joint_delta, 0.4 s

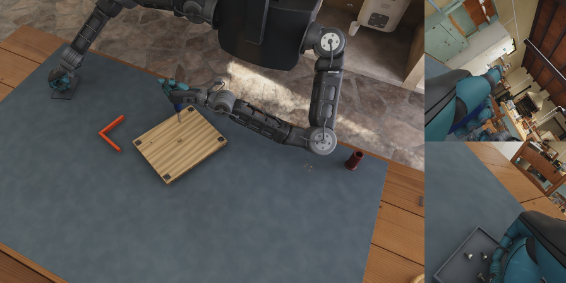R joints 2 89 -41 67 -122 28 -108, 372 -825 1, 2 -3 -100, 47 -88 4, 0, tips 17 38 106, 19 51 108, 6 44 67, -10 42 59. L joints 49 20 -71 116 42 -14 103, 349 -220 341, -46 -88 6, -89 46 -4, 0, tips 61 -97 79, 22 -37 73, 5 -38 75, -11 -35 72. Torso joints 305. Base. Camera 1002 276 1172, -49 -24 -84, -44 90 0

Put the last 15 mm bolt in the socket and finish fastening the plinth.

R494534494523525499503500t501502499i501498498m500500500r500500500 L503500500501501497500500t499500500i500498495m501497495r500498496 B500500500
